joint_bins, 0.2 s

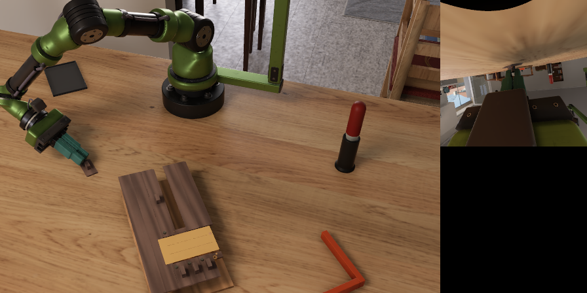R joints 25 60 -37 94 17 128 -36, 321 -167 27, 15 85 -50, -98 18 0, 6. Camera 1050 395 856, -70 -21 -68, -29 96 1

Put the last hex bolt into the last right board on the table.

127 128 128 129 129 127 128 0
